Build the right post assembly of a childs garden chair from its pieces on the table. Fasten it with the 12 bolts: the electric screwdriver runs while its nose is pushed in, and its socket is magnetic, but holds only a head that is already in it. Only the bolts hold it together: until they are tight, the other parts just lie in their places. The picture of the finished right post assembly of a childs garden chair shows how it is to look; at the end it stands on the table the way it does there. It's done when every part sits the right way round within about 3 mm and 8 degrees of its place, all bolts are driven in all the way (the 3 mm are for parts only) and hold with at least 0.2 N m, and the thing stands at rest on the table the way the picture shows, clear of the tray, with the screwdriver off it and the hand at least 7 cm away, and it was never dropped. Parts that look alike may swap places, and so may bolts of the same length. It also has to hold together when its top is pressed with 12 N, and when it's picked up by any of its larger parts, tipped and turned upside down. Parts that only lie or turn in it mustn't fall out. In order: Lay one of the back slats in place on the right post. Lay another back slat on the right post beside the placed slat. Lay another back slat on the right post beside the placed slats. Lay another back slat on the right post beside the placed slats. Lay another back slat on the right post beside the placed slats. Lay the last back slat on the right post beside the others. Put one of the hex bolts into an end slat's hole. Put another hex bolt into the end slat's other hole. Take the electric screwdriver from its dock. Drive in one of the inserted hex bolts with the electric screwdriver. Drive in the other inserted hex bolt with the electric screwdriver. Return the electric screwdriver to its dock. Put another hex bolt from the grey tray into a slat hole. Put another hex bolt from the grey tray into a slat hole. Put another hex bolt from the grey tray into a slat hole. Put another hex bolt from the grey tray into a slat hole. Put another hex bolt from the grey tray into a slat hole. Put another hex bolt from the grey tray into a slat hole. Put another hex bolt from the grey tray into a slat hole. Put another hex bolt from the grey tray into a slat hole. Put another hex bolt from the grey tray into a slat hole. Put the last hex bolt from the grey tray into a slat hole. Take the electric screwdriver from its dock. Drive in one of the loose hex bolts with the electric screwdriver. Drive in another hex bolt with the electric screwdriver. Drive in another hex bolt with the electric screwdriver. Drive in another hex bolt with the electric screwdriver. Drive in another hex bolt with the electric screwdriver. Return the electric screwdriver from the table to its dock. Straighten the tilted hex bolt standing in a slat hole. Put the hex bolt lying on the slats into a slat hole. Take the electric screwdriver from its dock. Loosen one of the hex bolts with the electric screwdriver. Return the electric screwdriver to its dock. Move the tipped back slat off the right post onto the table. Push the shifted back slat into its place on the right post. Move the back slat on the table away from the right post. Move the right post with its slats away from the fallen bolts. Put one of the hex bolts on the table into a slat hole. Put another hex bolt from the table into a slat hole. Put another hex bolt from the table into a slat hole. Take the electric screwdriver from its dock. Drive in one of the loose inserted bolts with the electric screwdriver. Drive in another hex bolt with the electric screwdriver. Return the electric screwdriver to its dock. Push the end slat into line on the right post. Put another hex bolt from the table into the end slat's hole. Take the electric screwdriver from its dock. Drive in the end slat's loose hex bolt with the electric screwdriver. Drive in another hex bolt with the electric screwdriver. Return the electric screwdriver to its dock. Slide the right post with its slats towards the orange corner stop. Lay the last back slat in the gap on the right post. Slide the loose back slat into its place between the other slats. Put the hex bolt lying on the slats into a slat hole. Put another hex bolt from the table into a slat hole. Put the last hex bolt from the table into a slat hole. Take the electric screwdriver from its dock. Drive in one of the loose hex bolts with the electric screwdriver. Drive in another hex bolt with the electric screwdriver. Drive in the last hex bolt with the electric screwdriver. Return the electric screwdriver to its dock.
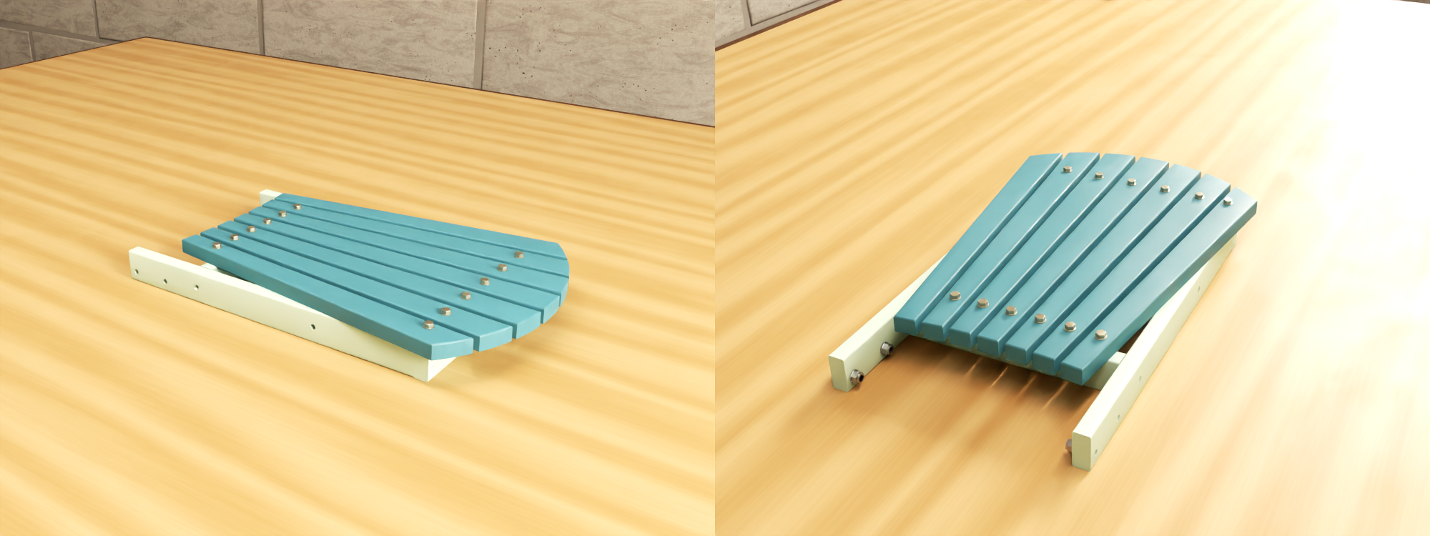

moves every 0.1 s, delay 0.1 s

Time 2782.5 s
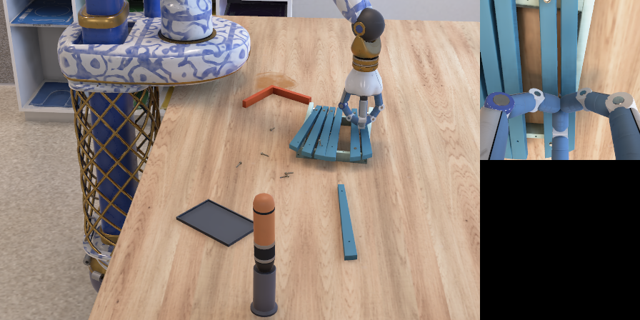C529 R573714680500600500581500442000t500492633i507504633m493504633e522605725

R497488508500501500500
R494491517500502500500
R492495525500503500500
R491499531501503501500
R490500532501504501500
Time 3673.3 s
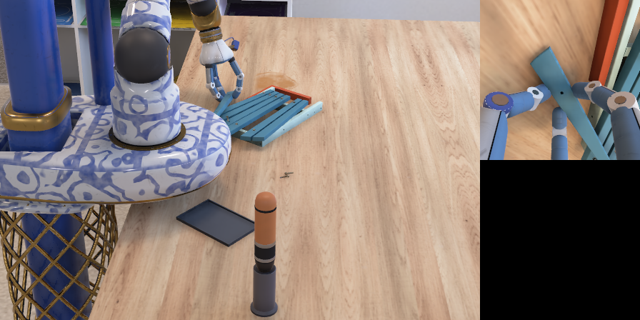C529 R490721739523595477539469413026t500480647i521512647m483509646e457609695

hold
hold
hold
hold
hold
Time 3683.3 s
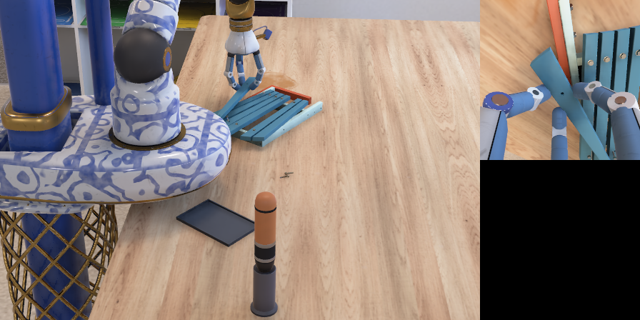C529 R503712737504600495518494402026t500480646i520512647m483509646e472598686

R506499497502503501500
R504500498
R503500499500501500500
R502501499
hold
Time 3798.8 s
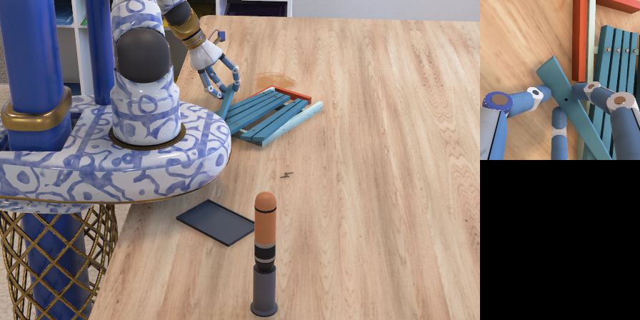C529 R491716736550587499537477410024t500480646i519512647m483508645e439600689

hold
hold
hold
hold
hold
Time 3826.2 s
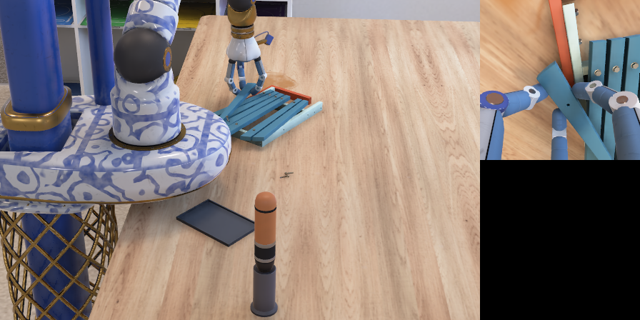C529 R503716739503600499518499402029t500477646i521512646m482510645e472599687

hold
hold
hold
hold
hold
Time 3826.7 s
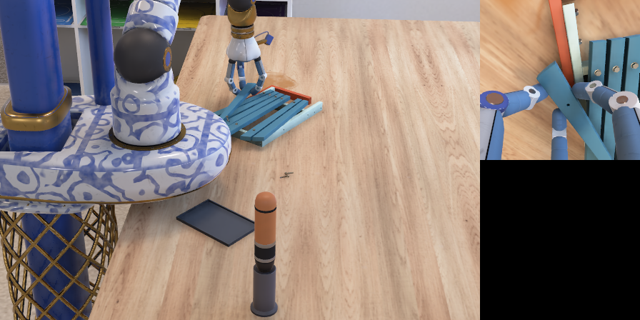C529 R503716739503600499518499402029t500477646i521512646m482510645e472599687

hold
hold
hold
Rt500503499i493496497m504499498
Rt500509496i486492493m511495495
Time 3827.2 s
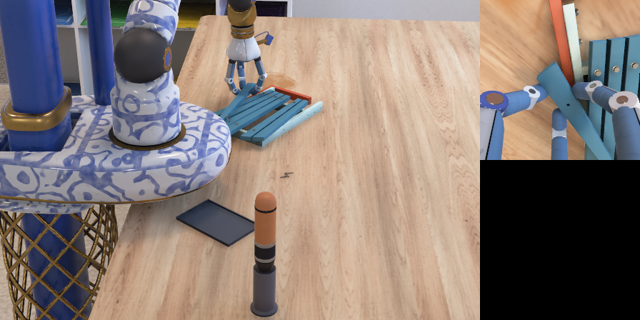C529 R503716739503600499518499402029t500477646i521512646m482510645e472599687

Rt500515493i479488488m517491490
hold
Rt500510495i480488489m512496493
Rt500507497i481488490m508500497
Rt500506498i483489491m506501499
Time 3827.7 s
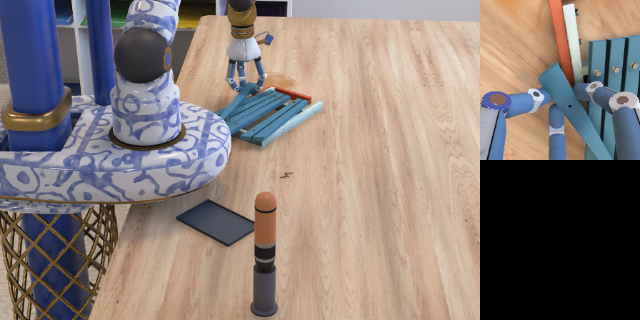C529 R503716739503600499519499402019t500483643i520513646m489502640e472599687

Rt500505498
Rt500504498i484490492m505502499
Ri486490493m504502499
Rt500503499i487491494m503503500
Rt500502499
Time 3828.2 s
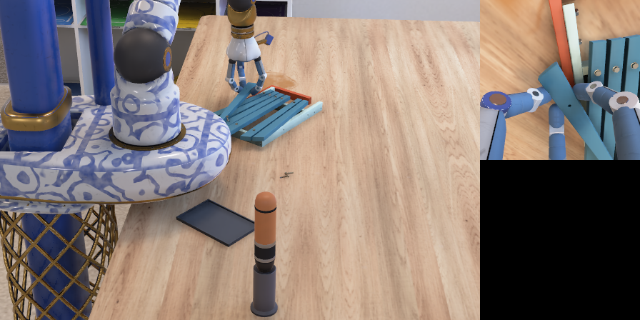C529 R503716739503600499519499402020t500482644i521513646m488502641e472599687

Ri488492494m502504500
Rt500502499
R499499500499500498500i489493495m501504500
R499499500499500495500m502504500
R498499500499500493500t500503499i488492494m503503500
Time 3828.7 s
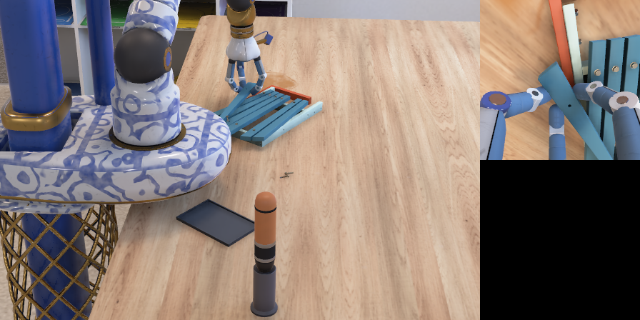C529 R503716739505600498519498402021t500482644i521513646m488502641e471599687

R497499500499500493500i487492494
R497499500498500493500
R497499500498499493500
R497499500498498493500i488492494
R497499500499499493500
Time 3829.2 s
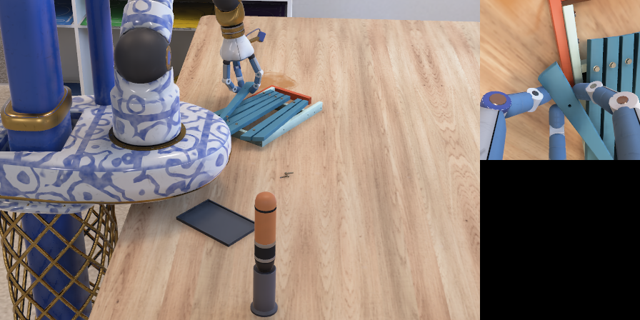C529 R502716739519598497520493402021t500482644i521513646m488502641e461599689

R496499500499499494500
R495499501499498494500t500502499m502503500
R495499501498498493500
R495499501498498493500
R495500500499498493500
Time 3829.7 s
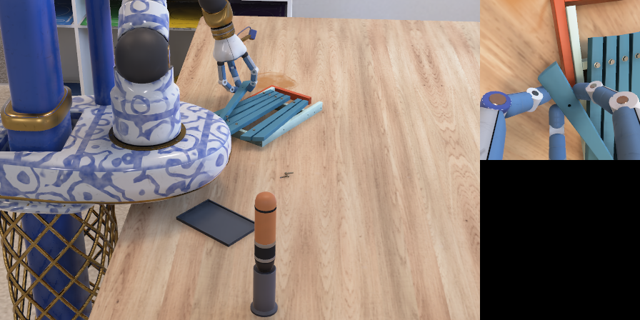C529 R500715739530595496522489403021t500482644i521513646m488502641e452600690

R494500500499497493500t500503499
R494500501498497493500e475507504
R494499502498497493500m503503500
R493499501499497495500
R494500500499496497500m502503500
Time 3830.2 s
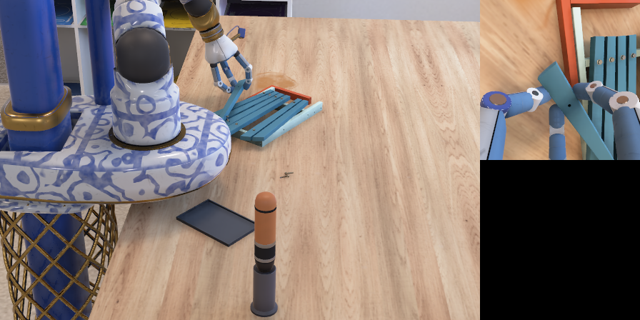C529 R497715739541591496525484405021t500482644i521513646m488502641e442603691

R494501500500496498500t500502499
R494500501500496499500i488493495
R495499501i489493495m502504500
R498500500500499500500i488493495
Rm502503500
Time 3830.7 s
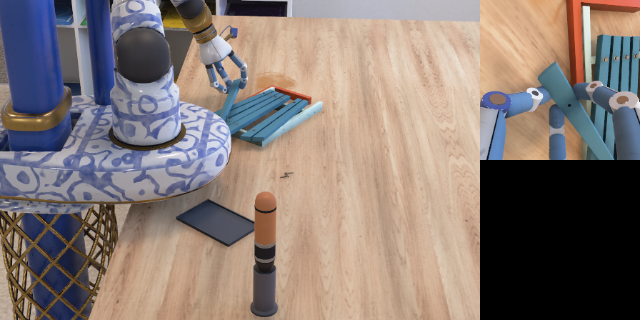C529 R495715739542591498530484406021t500482644i521513646m488503641e439602691

Rt500503499i488492494m503503500
hold
hold
Rm502503500
Rt500502499
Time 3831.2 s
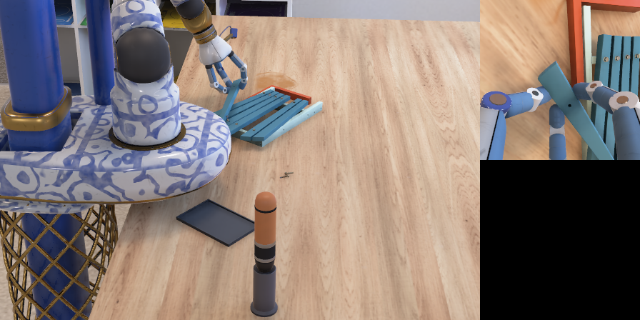C529 R495716739542591498530484406021t500482644i521513646m488503641e439602691

Ri489493495
hold
hold
Ri488493495
hold
hold
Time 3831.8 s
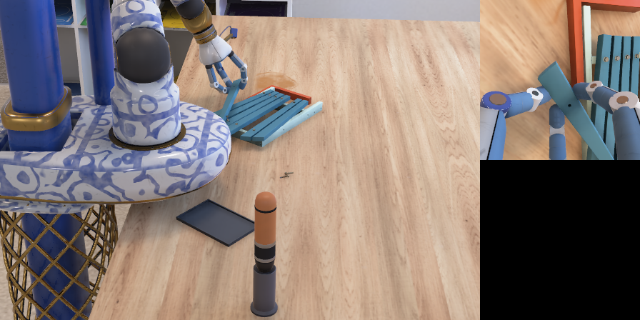C529 R495716739542591498530484406021t500482644i521513646m488503641e439602691

hold
hold
hold
hold
hold
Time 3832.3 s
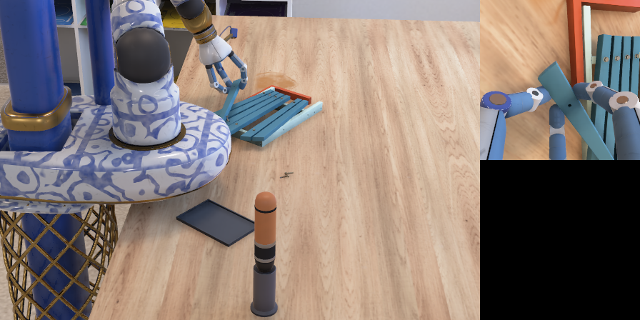C529 R495716739542591498530484406021t500482644i521513646m488503641e439602691

hold
hold
hold
hold
hold
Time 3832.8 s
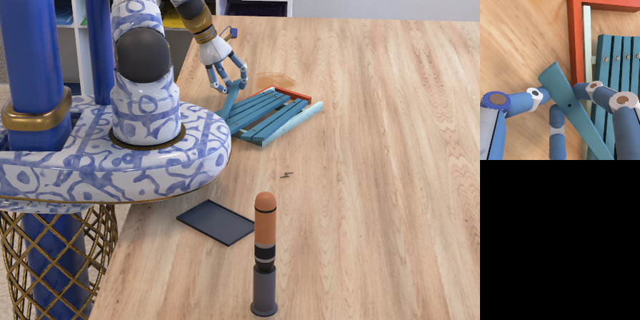C529 R495716739542591498530484406021t500482644i521513646m488503641e439602691

hold
hold
hold
hold
hold
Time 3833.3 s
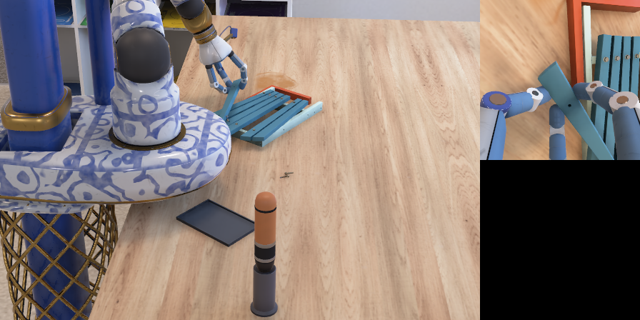C529 R495716739542591498530484406021t500482644i521513646m488503641e439602691

hold
hold
hold
hold
hold
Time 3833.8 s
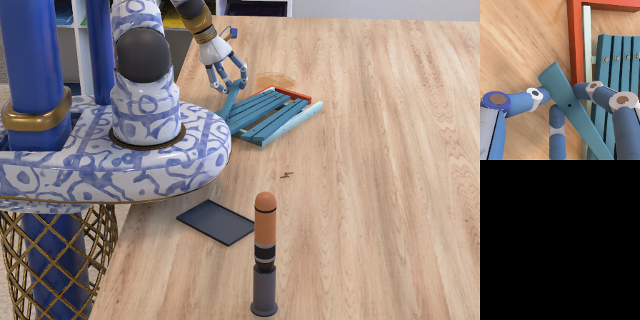C529 R495716739542591498530484406021t500482644i521513646m488503641e439602691

hold
hold
hold
hold
hold
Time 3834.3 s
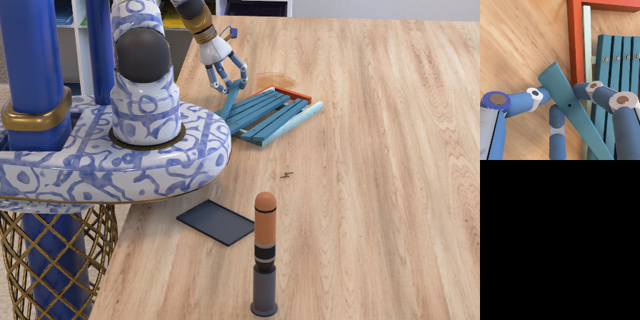C529 R495716739542591498530484406021t500482644i521513646m488503641e439602691

hold
hold
hold
hold
hold
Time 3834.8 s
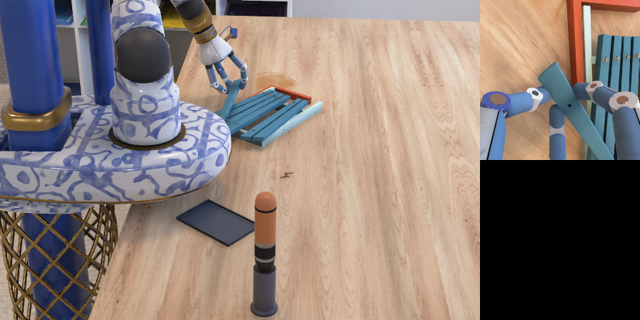C529 R495716739542591498530484406021t500482644i521513646m488503641e439602691

hold
hold
hold
hold
hold
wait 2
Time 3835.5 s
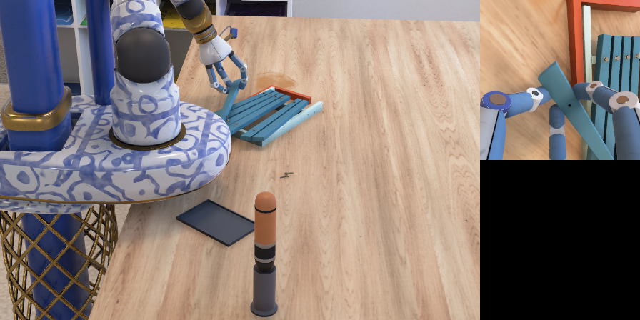C529 R495716739542591498530484406021t500482644i521513646m488503641e439602691

hold
hold
hold
hold
hold
